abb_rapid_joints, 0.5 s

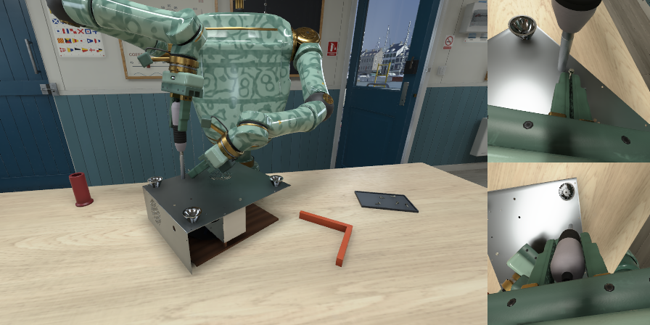R joints 112 42 -111 122 -123 103 -81, 401 -204 256, 6 -19 -98, -80 -60 7, 31. L joints 54 -1 -68 67 110 -73 133, 394 -177 122, -31 -73 -61, -92 40 -1, 2. Torso joints 352. Base. Camera 981 -120 364, -93 13 -35, 14 99 -1
T_ROB_R: MoveAbsJ [112.0,41.7,-110.9,122.0,-123.1,102.9,-80.6], vmax, fine, tool0;
T_ROB_R: g_MoveTo 31.4;
T_ROB_L: MoveAbsJ [53.9,-0.5,-68.0,67.0,110.1,-73.3,133.3], vmax, fine, tool0;
T_ROB_L: g_MoveTo 1.6;
Set_torso [352.3];
Set_base [0.0,0.0,0.0];

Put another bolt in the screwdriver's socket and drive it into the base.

T_ROB_R: MoveAbsJ [112.0,38.9,-111.6,117.9,-121.1,104.3,-83.8], vmax, fine, tool0;
T_ROB_R: g_MoveTo 21.3;
T_ROB_L: MoveAbsJ [53.4,-1.4,-68.7,64.7,109.5,-73.6,132.3], vmax, fine, tool0;
T_ROB_L: g_MoveTo 0.0;
Set_torso [351.3];
